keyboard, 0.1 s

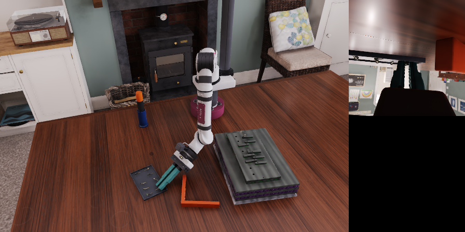R -94 827 699, -70 50 -51, 59 0 -81, 6. Camera 1604, -3 59 81, 100 5 0

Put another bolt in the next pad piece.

> r2 x6
